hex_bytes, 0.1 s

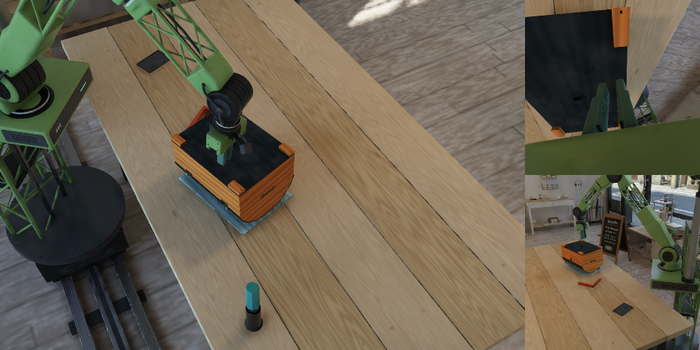R -113 1132 978, -12 99 1, -57 -6 -82, 14. Base. Camera 1368, -1 77 63, 100 1 0

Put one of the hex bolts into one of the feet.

7C67E28027ED7DE7E3DD0800800800
